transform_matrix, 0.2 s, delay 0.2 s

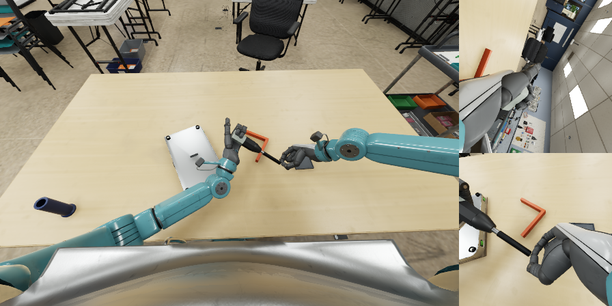R 399 -194 852, -33 68 -65, 85 -9 -52, 0, tips 18 38 106, 20 51 108, 7 45 62. L 485 -61 989, 37 -48 79, -86 13 49, 0, tips 66 -94 80, 21 -39 76, 5 -37 73. Base. Head -1 58. Camera 131 -1 1367, 53 -1 -85, -2 -100 0
right matrix: 0.413 0.850 -0.327 0.399 0.726 -0.090 0.682 -0.194 0.550 -0.519 -0.654 0.852; gripper: 0.000; thumb: 0.018 0.038 0.106; index: 0.020 0.051 0.108; middle: 0.007 0.045 0.062
left matrix: 0.339 -0.863 0.374 0.485 0.867 0.133 -0.479 -0.061 0.364 0.487 0.794 0.989; gripper: 0.000; thumb: 0.066 -0.094 0.080; index: 0.021 -0.039 0.076; middle: 0.005 -0.037 0.073
base: 0.000 0.000 0.000
head: -0.022 1.007

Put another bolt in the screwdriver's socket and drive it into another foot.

right matrix: 0.437 0.772 -0.462 0.396 0.725 0.001 0.689 -0.194 0.532 -0.636 -0.559 0.853; thumb: 0.019 0.047 0.101; index: 0.021 0.042 0.101
left matrix: 0.340 -0.862 0.376 0.485 0.869 0.134 -0.477 -0.061 0.361 0.488 0.795 0.991; thumb: 0.065 -0.095 0.080; index: 0.022 -0.041 0.069; middle: 0.005 -0.039 0.066
